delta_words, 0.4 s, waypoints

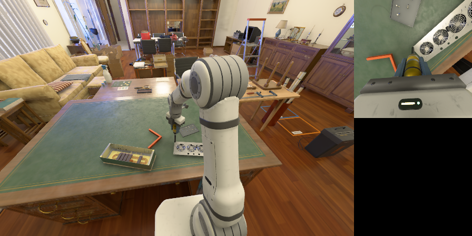R -12 558 518, -2 100 0, 75 1 -66, 33. Base. Camera 709, 0 66 75, 100 0 0

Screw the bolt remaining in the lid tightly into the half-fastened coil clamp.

R down 3 tipaway 0 close 33 B500500500
